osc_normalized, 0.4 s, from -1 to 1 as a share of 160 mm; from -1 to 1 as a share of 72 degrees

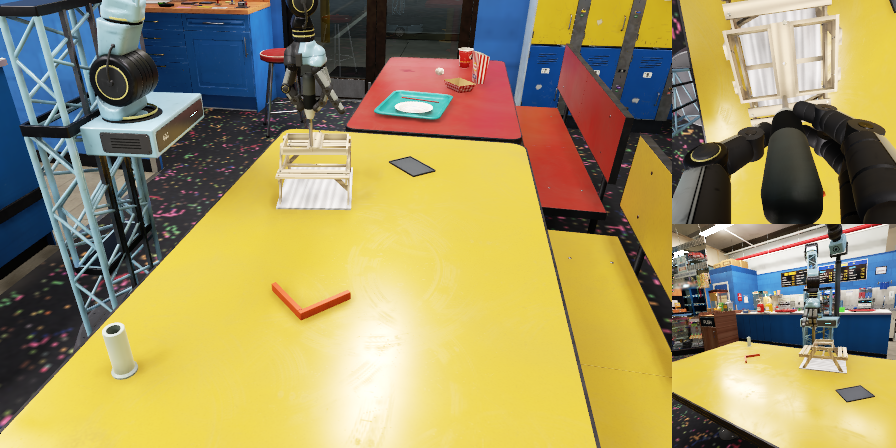R 540 105 299, 2 0 -100, 100 -8 2, 24, tips 0 -22 175, 30 18 177, 0 25 177, -30 105 172. Base. Camera 826 -1326 729, -12 86 -49, 99 14 -1

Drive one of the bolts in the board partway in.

[-0.003, 0.048, 0.005, -0.048, 0.002, 0.000, 0.88, 0.000, 0.000, 0.000, 0.000, 0.000, 0.000, 0.000, 0.000, 0.000, 0.000, 0.000, 0.000, 0.000, 0.000, 0.000]
